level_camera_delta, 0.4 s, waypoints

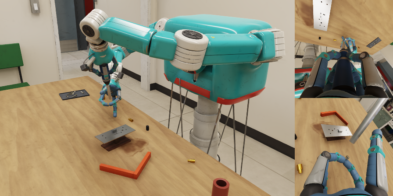R -159 460 1023, -3 50 -86, -97 20 15, 0, tips 0 -5 111, 85 0 118, 0 7 112, -75 0 122. L -152 284 924, 2 86 50, -96 16 -25, 24, tips 0 17 122, 19 0 122, 0 -20 122, -19 0 122. Base. Camera 1315, 0 38 92, 100 -1 0

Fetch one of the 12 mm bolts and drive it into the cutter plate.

R500500500500500500501t500505496i500500499m500490492r500500500 L500515508500508505486t499475484i465496474m497541459r540497464 B500500500
